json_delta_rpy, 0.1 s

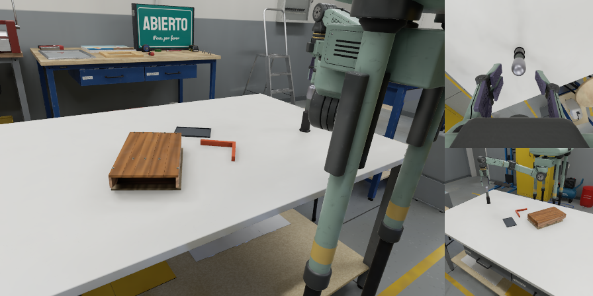R 679 -444 235, -1 1 -100, 87 -49 -1, 62. Base. Camera -174 598 460, 75 -53 -40, -56 -83 5

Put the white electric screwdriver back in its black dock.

{"done": true}
